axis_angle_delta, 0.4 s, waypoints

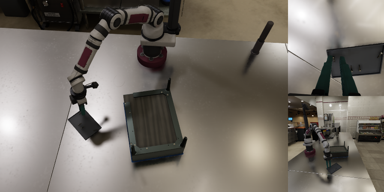R 401 -316 30, 6 -10 -99, 82 57 0, 17. Camera 981 36 1108, -54 -5 -84, -8 100 0

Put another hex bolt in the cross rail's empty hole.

position: -0.1 -0.3 -1.1; rotation: 0.84 0.52 0.12 6.4; gripper: 1.7
